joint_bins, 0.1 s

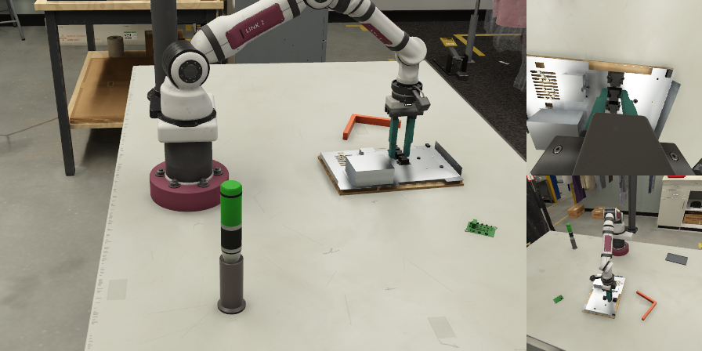R joints -12 58 71 -16 59 -98, 497 108 789, 1 0 -100, 100 8 1, 24. Camera 1 -1324 1496, 11 88 -47, 99 -11 2

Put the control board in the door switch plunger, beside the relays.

128 127 128 128 129 128 78
